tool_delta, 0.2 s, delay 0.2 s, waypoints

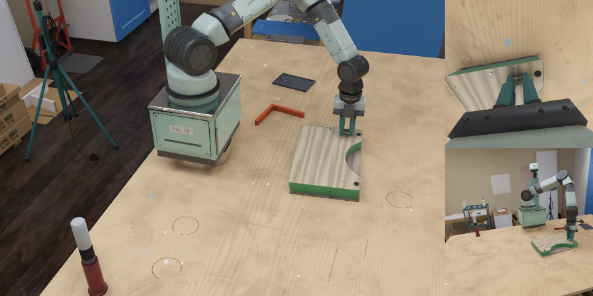R 362 932 1365, 1 100 0, 97 -1 -23, 20. Camera 1749, -3 58 81, 100 5 0

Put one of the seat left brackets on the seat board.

R498500504500500500480
